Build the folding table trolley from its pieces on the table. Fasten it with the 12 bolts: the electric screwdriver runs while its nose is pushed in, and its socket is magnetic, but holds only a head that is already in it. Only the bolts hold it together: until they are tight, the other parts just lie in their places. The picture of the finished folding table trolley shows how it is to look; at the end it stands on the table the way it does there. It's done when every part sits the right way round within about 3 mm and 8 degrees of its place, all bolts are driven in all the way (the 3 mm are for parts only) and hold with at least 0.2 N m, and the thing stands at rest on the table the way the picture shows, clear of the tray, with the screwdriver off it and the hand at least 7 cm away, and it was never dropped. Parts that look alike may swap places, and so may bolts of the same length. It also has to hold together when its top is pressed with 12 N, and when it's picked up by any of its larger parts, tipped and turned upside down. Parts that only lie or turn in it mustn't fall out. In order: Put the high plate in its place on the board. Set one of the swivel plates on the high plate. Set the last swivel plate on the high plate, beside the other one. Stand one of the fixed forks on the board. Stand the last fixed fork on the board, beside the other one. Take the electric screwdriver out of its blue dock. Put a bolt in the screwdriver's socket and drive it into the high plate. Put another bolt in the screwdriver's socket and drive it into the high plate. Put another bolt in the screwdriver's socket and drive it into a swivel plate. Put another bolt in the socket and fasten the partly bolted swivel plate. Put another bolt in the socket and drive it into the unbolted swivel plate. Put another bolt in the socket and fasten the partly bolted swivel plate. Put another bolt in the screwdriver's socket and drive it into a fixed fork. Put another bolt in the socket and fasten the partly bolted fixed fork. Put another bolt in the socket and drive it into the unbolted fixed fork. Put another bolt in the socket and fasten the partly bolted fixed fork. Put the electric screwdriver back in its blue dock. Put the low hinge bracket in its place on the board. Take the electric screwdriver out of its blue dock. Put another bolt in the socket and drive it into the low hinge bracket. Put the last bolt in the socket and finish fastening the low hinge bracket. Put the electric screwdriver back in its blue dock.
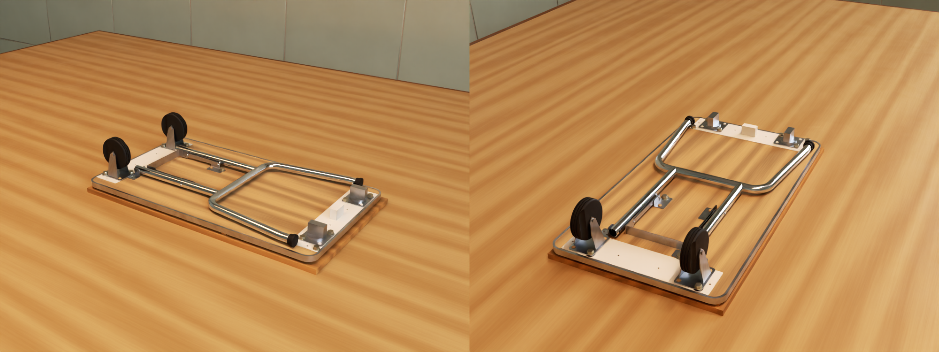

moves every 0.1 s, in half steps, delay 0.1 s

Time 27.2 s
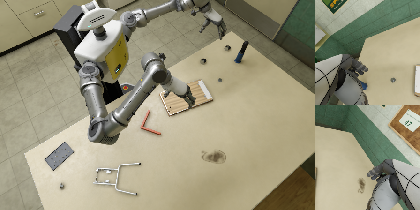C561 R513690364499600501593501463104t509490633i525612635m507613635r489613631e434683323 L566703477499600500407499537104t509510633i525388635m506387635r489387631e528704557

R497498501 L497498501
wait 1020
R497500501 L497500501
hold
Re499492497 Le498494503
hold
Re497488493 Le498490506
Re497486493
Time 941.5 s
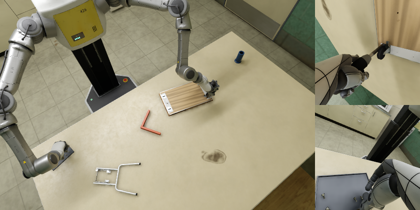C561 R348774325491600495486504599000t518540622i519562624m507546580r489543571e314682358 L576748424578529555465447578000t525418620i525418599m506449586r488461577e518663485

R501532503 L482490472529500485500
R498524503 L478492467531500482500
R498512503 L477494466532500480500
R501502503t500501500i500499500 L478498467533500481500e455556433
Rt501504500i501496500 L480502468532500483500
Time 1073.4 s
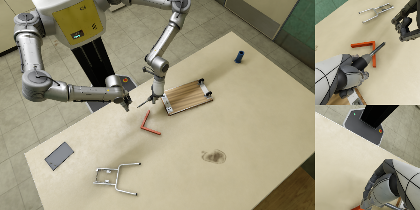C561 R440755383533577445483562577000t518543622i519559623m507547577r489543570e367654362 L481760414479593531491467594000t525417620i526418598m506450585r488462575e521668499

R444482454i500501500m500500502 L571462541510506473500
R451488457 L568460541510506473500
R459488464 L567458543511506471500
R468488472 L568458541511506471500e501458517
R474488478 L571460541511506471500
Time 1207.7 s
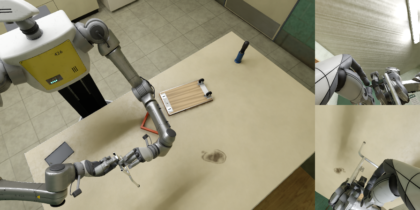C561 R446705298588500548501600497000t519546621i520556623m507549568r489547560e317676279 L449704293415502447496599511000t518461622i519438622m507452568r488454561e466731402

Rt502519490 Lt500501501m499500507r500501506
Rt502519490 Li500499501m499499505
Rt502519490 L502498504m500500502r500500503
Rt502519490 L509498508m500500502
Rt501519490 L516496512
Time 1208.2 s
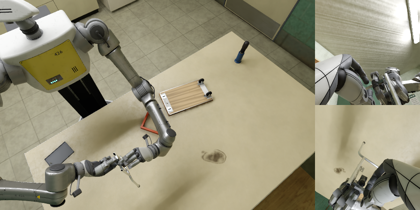C561 R446705298588500548501600498000t519546621i520556623m507549568r489547560e317676279 L449704293415502447496599511005t517465622i519433624m507453579r489456570e466730402

Rt501519490 L523496517e498502499
Rt501519490 L523496517
Rt501519490 L511498509
Rt501519490
Rt501519490 L499498502e495498490
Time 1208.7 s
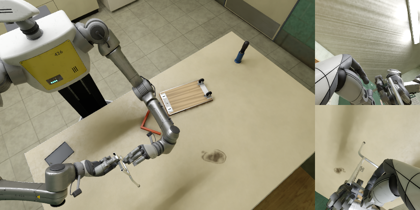C561 R446705298588500548501600497000t519546621i520556623m507549568r489547560e317676279 L454704296415502447496599511005t517465622i519433624m507453580r489456571e466731403

Rt501519490
Rt501519490
Rt501519490
Rt501519490
Rt501519490
Rt501519490
Rt501519490
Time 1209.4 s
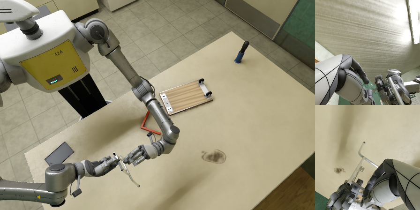C561 R446705298588500548501600497000t519546621i520556623m507549568r489547560e317676279 L454704296415502447496599511005t517465622i519433624m507453580r489456571e465731403

Rt501519490
Rt501519490
Rt501519490
Rt501519490
Rt501519490
Rt501519490
Rt501519490
Rt501519490
Rt501519490
Rt501519490
Rt501519490
Rt501519490
Rt501519490
Rt501519490
Rt501519490
Rt501519490
Rt501519490
Rt501519490
Rt501519490
Rt501519490
Rt501519490
Rt501519490
Rt501519490
Rt501519490
Rt501519490
Rt501519490
Rt501519490
Rt501519490
Rt501519490
Rt501519490
Rt501519490
Rt501519490
Rt501519490
Rt501519490
Rt501519490
Rt501519490
Rt501519490
Rt501519490
Rt501519490
Rt501519490
Rt501519490
Rt501519490
Rt501519490
Rt501519490
Rt501519490
Rt501519490
Rt501519490
Rt501519490
Rt501519490
Rt501519490
Rt501519490
Rt501519490
Rt501519490
Rt501519490
Rt501519490
Rt501519490
Rt501519490
Rt501519490
Rt501519490
Rt501519490
R493498507t501519490 L506498506
R478498519499500502500t501519490 L523498517
R461496535497502508500t501519490 L542498531503500495500
R445490548494504517500t501519490 L558498547512502477500
R436486556488506526500t501519490 L566500556522502462500
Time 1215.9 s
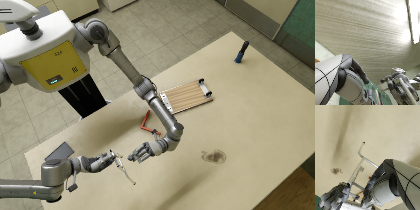C561 R440705303588504547497600496000t519546621i520556623m507549568r489547560e313674278 L460704300416507447499599513005t517465622i519433624m507453580r489456571e468731405

R432488561486508534500t501519490 L563506557528502449500e595440556
R432494561485510538500t501519490 L557510553532504442500
R433502557484510540500t501519490 L555510547536504440500
R435512553484510540500t501519490 L552512545536502440500
R439524551485510538500t501519490 L546516546534502439500
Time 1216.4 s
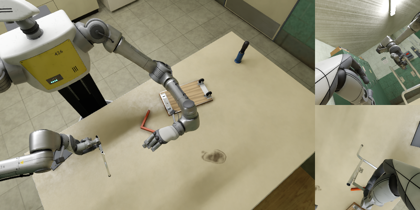C561 R422705318586537535466593486000t519546621i520556623m507549568r489547560e310650276 L477709314431560459546579539005t517465622i519433624m507453580r489456571e491715420

R443532552486508534500t501519490 L544518547533504441500
R448534548488506530500t501519490i504482488e552478500 L544518547533504441500e548420521
R454532539491506525500t500519490 L544522547532502442500
R459530535493504519500t500519491 L544524547529502447500
R463526531494502513500t500519491 L539522544526502455500
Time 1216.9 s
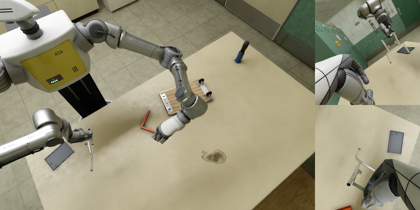C561 R408715329575561524442579480000t519546621i520556623m507549568r489547560e321642276 L492717328475596485578529555005t517464622i519433624m507453580r489456571e505695429

R468520524496502510500t500519491 L534518540521502464500
R473514521t500519490 L530514535516502472500
R485506512t500519490 L527512529511502483500
Rt500519491 L521508523
R497498501t500519491 L509504513502500497500
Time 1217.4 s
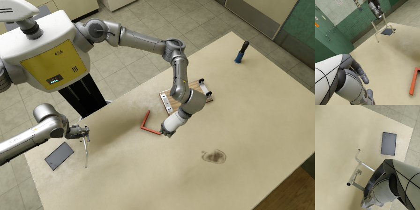C561 R402719334572566522438576479000t519546621i520556623m507549568r489547560e325644276 L503722338500600500583500556005t517464622i519433624m507453580r489456571e509687433

Rt500519491 L501500503
Rt500519491
Rt500519491
Rt500519491
Rt500519491
